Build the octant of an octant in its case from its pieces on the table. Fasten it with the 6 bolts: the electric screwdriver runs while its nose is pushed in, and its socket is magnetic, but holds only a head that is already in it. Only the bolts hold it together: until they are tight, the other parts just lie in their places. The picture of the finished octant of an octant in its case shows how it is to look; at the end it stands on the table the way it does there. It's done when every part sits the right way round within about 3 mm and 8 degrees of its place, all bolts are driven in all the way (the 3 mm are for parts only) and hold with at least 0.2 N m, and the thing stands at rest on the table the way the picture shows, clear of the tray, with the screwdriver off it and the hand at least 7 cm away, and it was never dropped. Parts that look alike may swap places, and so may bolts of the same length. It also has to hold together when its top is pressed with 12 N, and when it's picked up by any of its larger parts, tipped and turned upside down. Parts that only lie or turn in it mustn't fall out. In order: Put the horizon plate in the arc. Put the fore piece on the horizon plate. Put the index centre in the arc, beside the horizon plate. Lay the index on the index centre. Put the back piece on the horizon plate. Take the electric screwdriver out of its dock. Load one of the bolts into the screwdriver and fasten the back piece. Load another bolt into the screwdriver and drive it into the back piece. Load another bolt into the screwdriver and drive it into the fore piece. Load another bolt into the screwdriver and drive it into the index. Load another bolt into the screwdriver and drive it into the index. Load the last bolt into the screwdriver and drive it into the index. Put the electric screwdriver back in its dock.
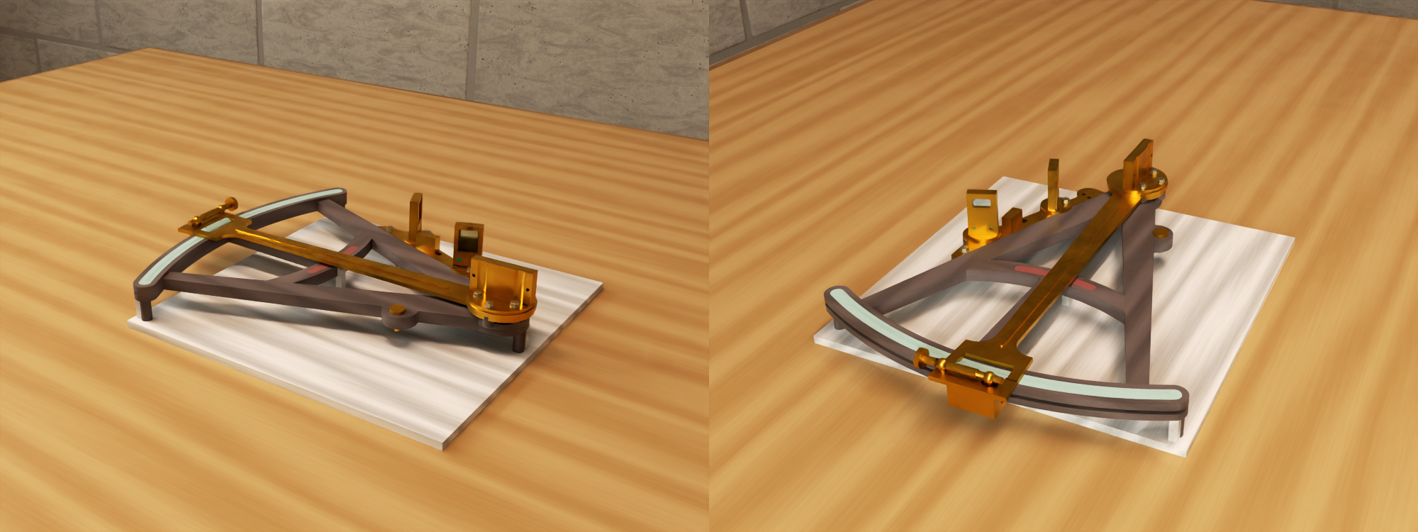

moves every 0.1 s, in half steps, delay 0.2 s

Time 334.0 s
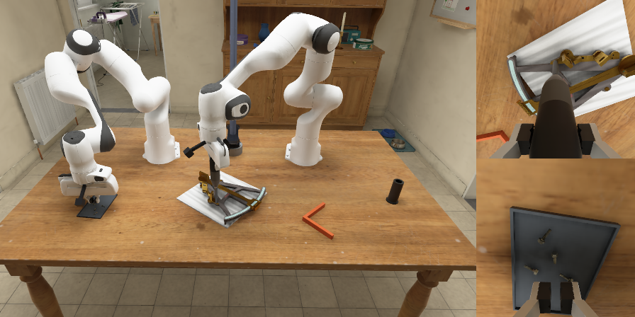C532 R360697482500600501400500495008e338575572 L479654484501600500458501591037e565550547

R500518500
R502532500500502500500
R502530500
R500518500 L502508502
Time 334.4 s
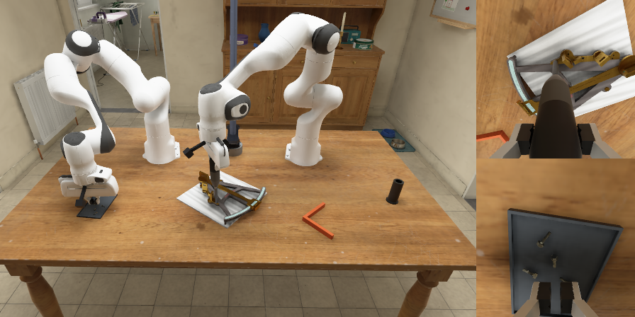C532 R360700482500600501400500495008e337576571 L479654484501600500458501591037e565550546

R498512498
R500508500
R500506500 L502510500
R500504500
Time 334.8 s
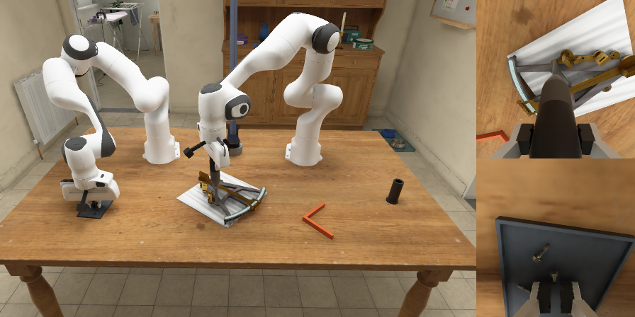C532 R360704482500600501400500496008e336579569 L479654484501600499458501591037e565550547

hold
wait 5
R500500500500500500492
hold
hold
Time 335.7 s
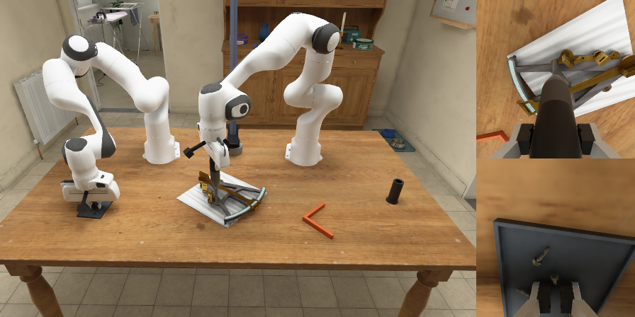C532 R360704482500600501400500496008e336579568 L479654484501600499458501591037e565550547

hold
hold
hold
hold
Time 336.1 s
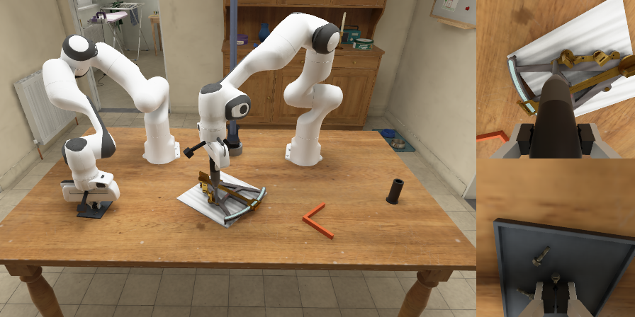C532 R360704482500600501400500496002e336579568 L479654484501600499458501591037e565550547

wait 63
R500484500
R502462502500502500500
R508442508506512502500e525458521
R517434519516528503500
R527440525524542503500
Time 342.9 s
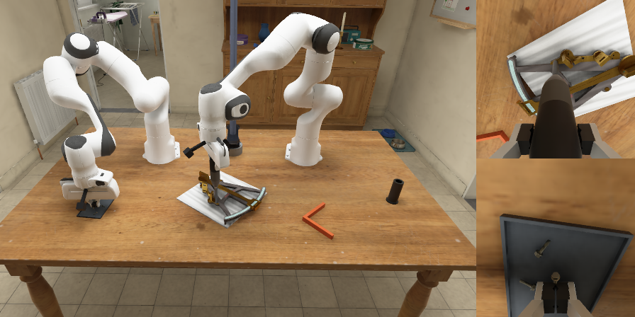C532 R360701482500600500400500497002e337577570 L479654484501600499458501591037e565550547

R531454532530550503500
R532466536532552504500
R536468536532552504500
R536470536530554503500
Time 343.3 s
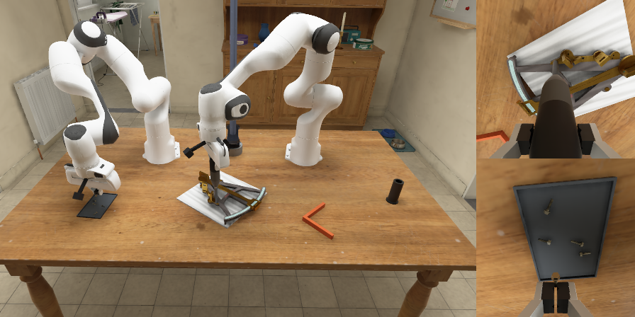C532 R365689487499599515403496524002e345566571 L479654484501600499458501591037e565550547

R534468536530554503500
R532470534532554504500e516488495
R533470532532554504500
R533472532532554504500
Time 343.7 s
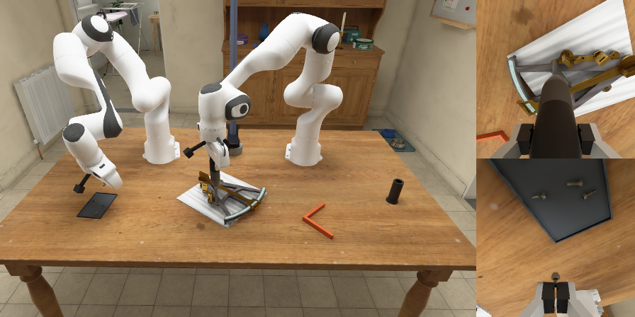C532 R372682495506594534420484558002e352560570 L479654484501600499458501591037e565550547

R533472528532552506500
R533472526534552508500
R535472524534552508500
R535474522534550510500
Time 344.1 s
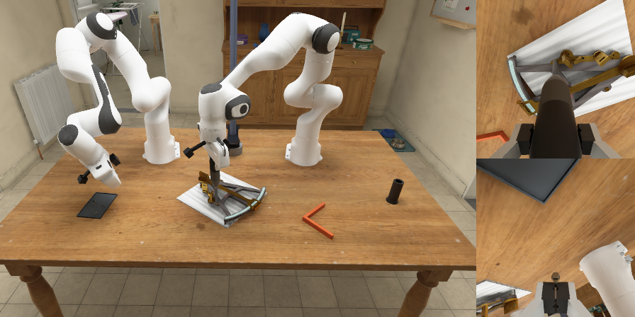C532 R379676501519585549448466579002e355557569 L479654484501600499458501591037e565550547

R535476520536550510500
R535478518535550512500
R535480514535548514500
R534480510537546514500
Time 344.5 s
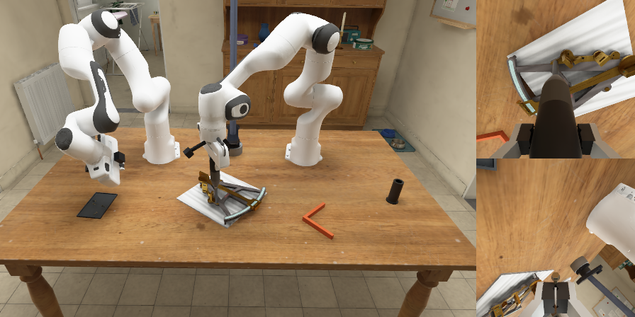C532 R387670506533574559482443580002e360555567 L479654484501600499458501591037e565550547

R532482508537546514500
R534482506537546516500
R536484504539544518500
R534486500539542516500
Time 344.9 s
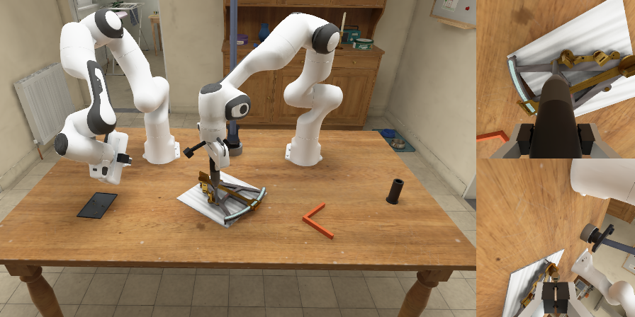C532 R394666508547562563516424563002e364553564 L479654484501600499458501591037e565550547

R534488498539542516500
R534490496539542516500e496504490
R534494494541542514500
R533496488541542512500
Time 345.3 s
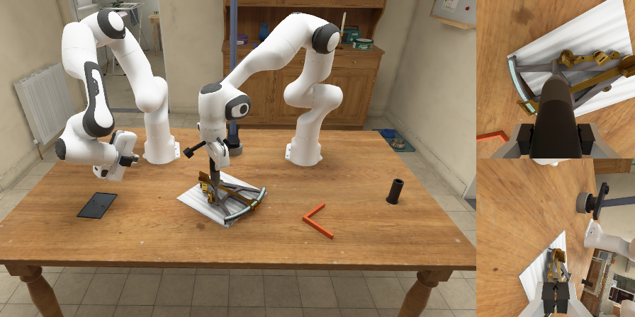C532 R401663509560550562542414529002e367552561 L479654484501600499458501591037e565550547

R535498484541540512500
R535500480543540512500 L502504500
R535504476544540510500 L500496502
R533508472544540510500 L500488502
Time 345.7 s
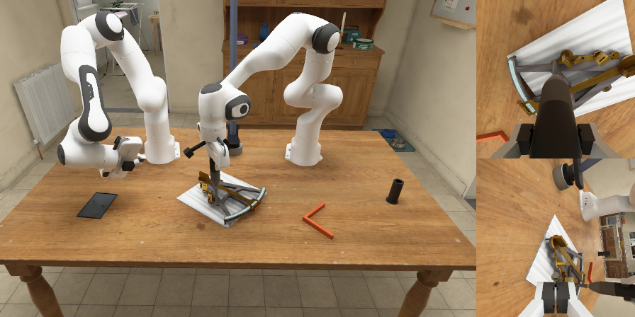C532 R409662506573539556554417487002e365554558 L479654484501600499458501591037e565550547

R534512470544540508500 L500482502
R534516466546540508500 L500460502
R534520462546538506500 L498436502
R534522456546538506500e475528477 L480424497500494500500
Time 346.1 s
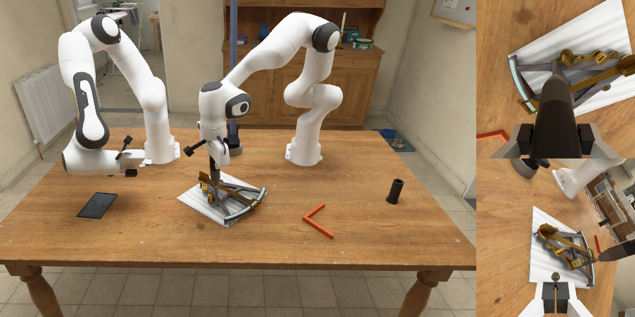C532 R416663500585528544550432446002e363557554 L480652484500600499458501591037e566549548

R534524452544540504500 L456418494500486500500
R532526449544540504500 L430426493500478500500
R532528452546540504500 L412442492500470500500
R530526453544538504500 L404456491500468500500
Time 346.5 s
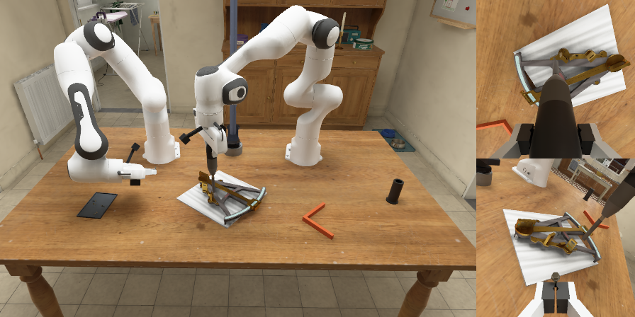C532 R423668491594520526532459415002e358563549 L475638484501600499454501589037e566547552

R526522457540534504500 L402456491500468502500
R520516467530526503500 L404454489500468502500
R513510481518518503500 L406454489500468502500
R506506490508510502500 L406458489500468502500
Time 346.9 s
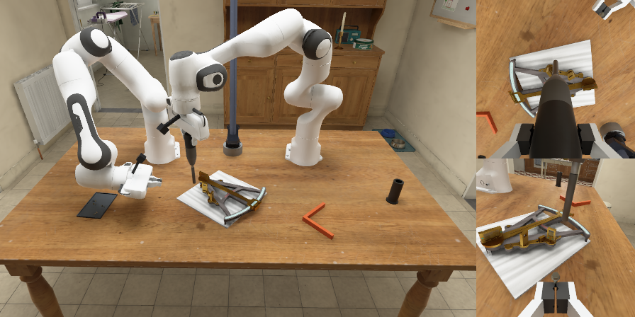C532 R430673481598517507508491401002e357567544 L456627482501600499434501576037e557554543

L408462490500470502500
R500500500500500500500 L428490491500476500500
L454522492498486502500
L480530495498494502500
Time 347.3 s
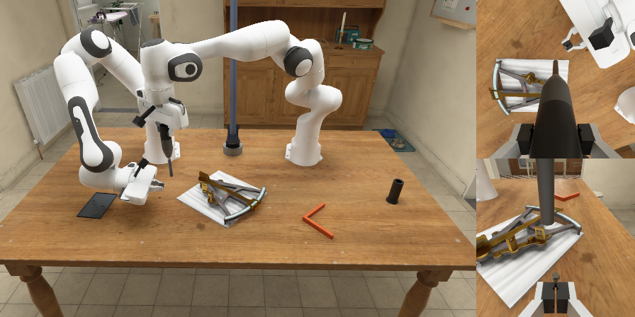C532 R431675479598518500500500400002e357567542 L437619480501600500418500558037e542567536

L494512498
hold
L500496498
hold
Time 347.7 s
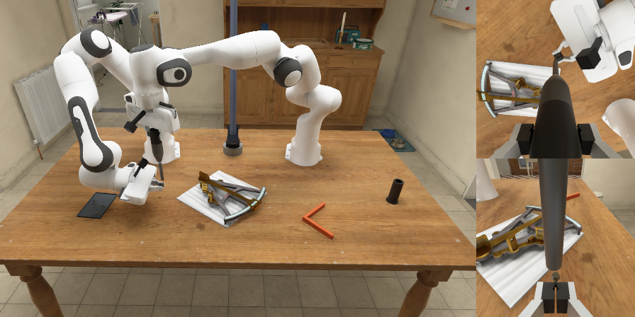C532 R431675479598518500500500400002e357567542 L431623479500600500415500552037e537573535

hold
hold
hold
hold
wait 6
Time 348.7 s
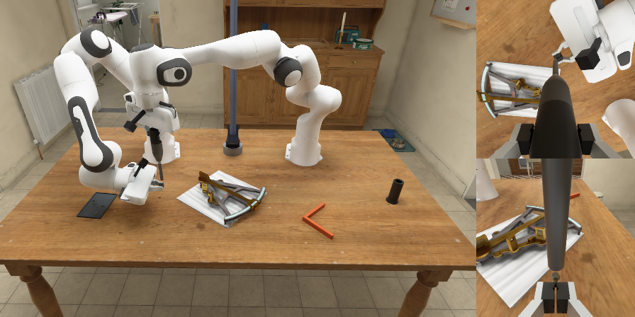C532 R431675479598518500500500400002e357567542 L431623479500600500415500552037e537573535

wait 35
L502502502
L504508502498500500500
L504510502
R500498500 L502510500
L502508500
L502508500
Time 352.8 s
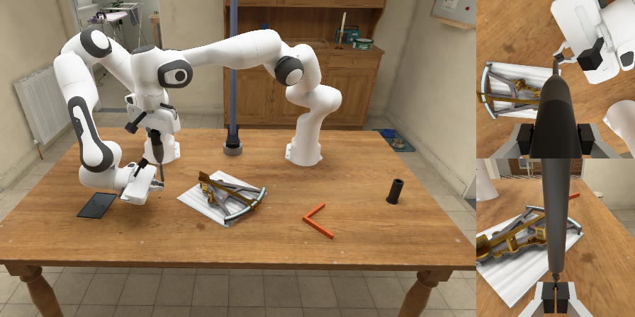C532 R431675479598518500500500400002e357567542 L431624479500600499415501552037e538572535

L500506502
L498506502
hold
L500506500
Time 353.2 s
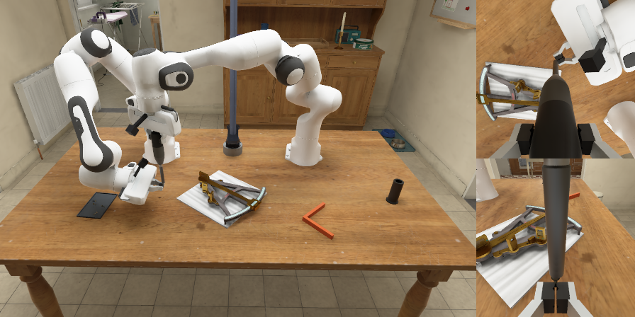C532 R431675479598518500500500400002e357567543 L432626479500600499415501552037e538572535

hold
hold
hold
hold
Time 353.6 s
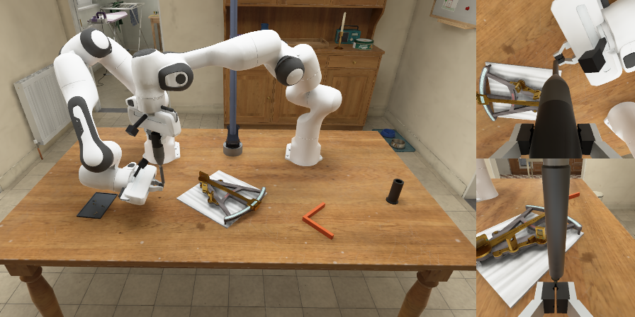C532 R431675479598518500500500400002e357567542 L431626479500600499415501552037e538572535

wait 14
L498502500
L496502500
L496502500
L498502498
hold
L502504496
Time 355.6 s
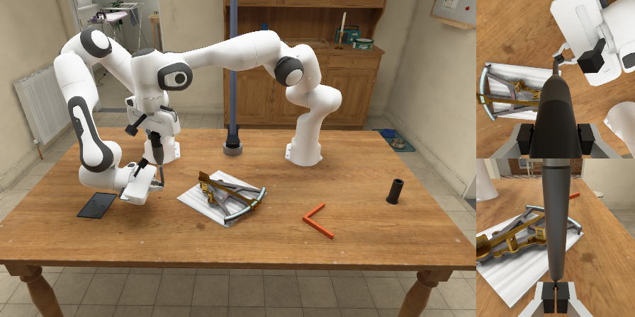C532 R431675479598518500500500400002e357567542 L431626479500600499415501552037e537572535

L504504498
L504502500
hold
L502502502
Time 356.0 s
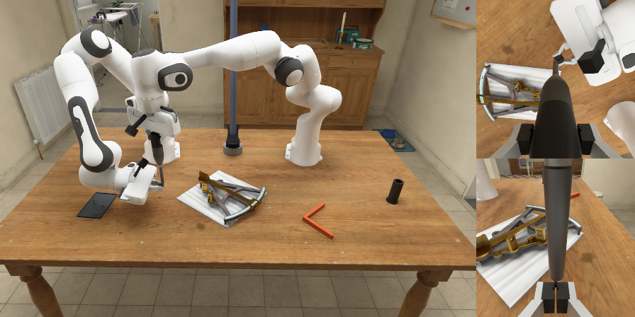C532 R431675479598518500500500400002e357567542 L431626478500600499415500552037e538572535

L500502502
L498502502
hold
L498504500
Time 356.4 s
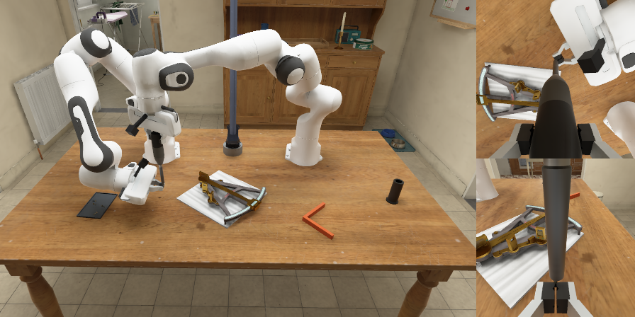C532 R431675479598518500500500400002e357567542 L431626479500600499415500552037e538572535

hold
L500504500
L502502500
hold
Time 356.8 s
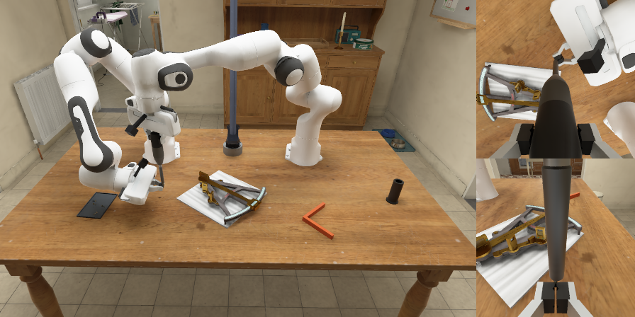C532 R431675479598518500500500400002e357567542 L431626479500600499415501552037e538572535

hold
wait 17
L500502502
L500500504
L498498504
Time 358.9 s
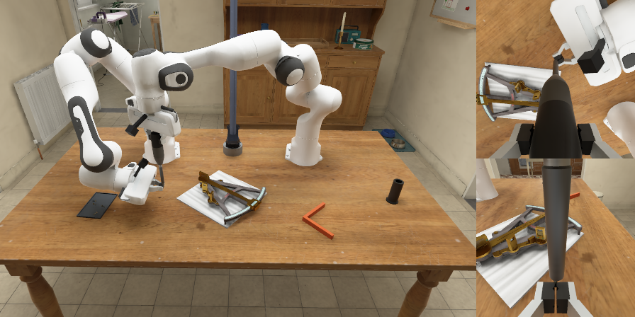C532 R431675479598518500500500400002e357567542 L431626479500600499415501552037e538572535

hold
L496500500
L498498498
L500498496
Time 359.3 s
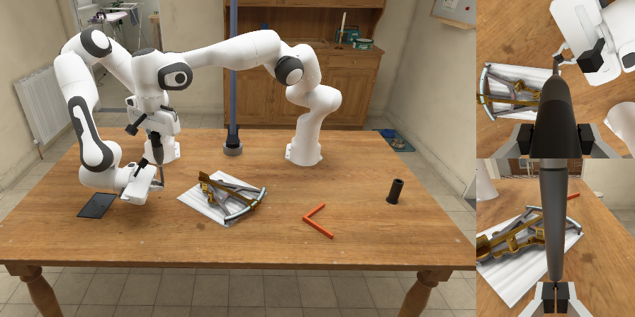C532 R431675479598518500500500400002e357567542 L431626479500600498415501552037e538572535

L502498496
L504498496
hold
L504498500
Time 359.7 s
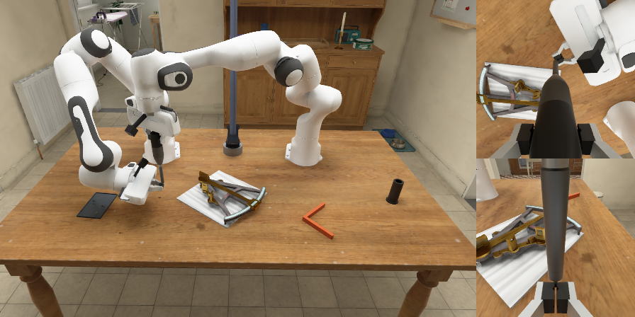C532 R431675479598518500500500400002e357567542 L431626479500600499415500552037e537573535

R500500500 L502500502
L502498504
L498498504
L498498502
